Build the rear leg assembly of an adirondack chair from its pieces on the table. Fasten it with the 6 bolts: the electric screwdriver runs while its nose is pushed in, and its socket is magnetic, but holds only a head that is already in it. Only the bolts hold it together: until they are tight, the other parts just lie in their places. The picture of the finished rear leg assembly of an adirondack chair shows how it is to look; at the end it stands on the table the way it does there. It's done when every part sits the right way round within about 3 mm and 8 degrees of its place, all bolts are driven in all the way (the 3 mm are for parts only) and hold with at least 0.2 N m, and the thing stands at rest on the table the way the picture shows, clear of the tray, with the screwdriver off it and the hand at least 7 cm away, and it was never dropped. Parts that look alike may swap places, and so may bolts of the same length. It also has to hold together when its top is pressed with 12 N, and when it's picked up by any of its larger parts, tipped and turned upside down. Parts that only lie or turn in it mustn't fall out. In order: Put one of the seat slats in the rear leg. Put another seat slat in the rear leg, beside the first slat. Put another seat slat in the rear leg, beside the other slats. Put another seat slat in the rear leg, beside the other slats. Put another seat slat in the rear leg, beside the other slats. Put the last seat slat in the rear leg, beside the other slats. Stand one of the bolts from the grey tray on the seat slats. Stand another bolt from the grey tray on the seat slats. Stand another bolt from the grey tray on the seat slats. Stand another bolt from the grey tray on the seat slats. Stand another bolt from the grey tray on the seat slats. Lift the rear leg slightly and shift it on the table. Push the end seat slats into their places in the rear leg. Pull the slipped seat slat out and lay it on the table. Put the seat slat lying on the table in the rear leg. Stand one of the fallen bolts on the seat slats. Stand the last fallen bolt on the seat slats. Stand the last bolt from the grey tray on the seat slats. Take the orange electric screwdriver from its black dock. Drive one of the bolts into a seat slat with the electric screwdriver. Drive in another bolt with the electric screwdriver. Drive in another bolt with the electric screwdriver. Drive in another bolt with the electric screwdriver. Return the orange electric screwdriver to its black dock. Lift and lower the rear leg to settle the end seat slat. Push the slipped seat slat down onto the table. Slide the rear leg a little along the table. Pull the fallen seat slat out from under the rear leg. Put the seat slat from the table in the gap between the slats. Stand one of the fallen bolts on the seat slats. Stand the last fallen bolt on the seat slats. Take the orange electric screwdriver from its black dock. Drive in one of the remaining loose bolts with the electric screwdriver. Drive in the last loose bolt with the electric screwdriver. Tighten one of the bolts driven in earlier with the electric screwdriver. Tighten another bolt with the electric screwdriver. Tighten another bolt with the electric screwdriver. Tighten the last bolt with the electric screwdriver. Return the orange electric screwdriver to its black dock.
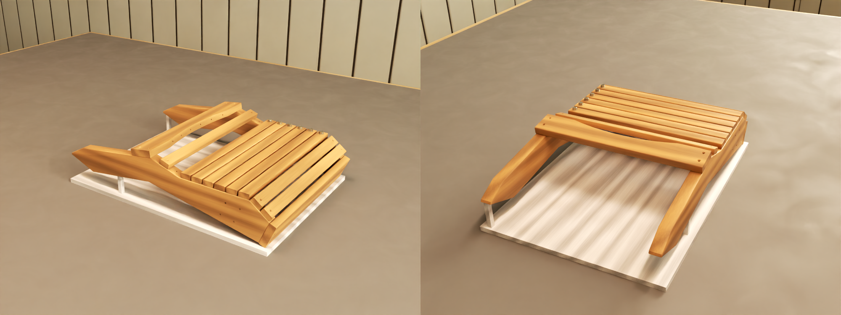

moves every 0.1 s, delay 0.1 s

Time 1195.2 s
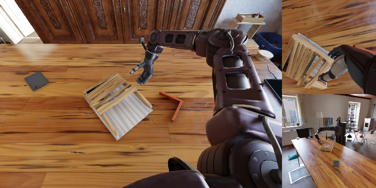C554 R495609357426541447537591519066t513499605i518579605m504577605r489579602l477580590e560550325 E476553

Rt500492499i496507499m501469464r502460459l506454476
Rm501484472r504475462l504467460
Rm501496487r503492476l503489464
Rm501498494r500499493l500501481
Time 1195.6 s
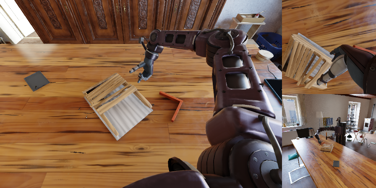C554 R495609357426541447537591519060t513490603i513589604m505538570r492535566l482532570e560550325 E476553

Rm500500496r500500495l501500494
Rm500500497l500501497
hold
R499499498t500504501i500496501l500501499
